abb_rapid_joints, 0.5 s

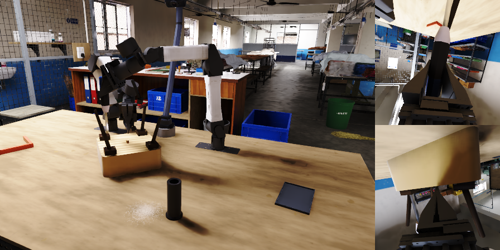R joints 67 -27 157 -13 121 15, 255 -48 851, 78 49 -38, -54 84 0, 0. L joints 48 5 88 26 67 -12, 332 -95 1024, 24 -87 -44, 96 26 0, 33. Camera 1135 604 1220, -88 -37 -30, -39 92 2
T_ROB_R: MoveAbsJ [66.7,-27.2,156.7,-12.9,121.4,14.7], vmax, fine, tool0;
T_ROB_R: g_MoveTo 0.0;
T_ROB_L: MoveAbsJ [48.3,5.0,88.0,25.7,66.5,-12.3], vmax, fine, tool0;
T_ROB_L: g_MoveTo 33.1;

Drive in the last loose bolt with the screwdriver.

T_ROB_R: MoveAbsJ [66.7,-27.0,156.8,-13.2,121.4,14.4], vmax, fine, tool0;
T_ROB_L: MoveAbsJ [48.4,5.5,84.4,28.2,66.5,-12.3], vmax, fine, tool0;
T_ROB_L: g_MoveTo 23.1;
